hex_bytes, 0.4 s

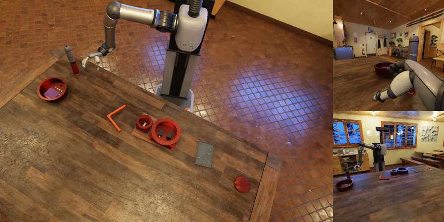R -376 1056 934, -9 54 -84, -94 -32 -11, 69, tips 13 -2 105, 17 80 105, 3 80 105, -10 81 102. Base. Camera 1168, 9 85 52, 100 -10 0

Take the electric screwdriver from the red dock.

6B69885955F593AAA722B800800800800800800800800800800800800800800800
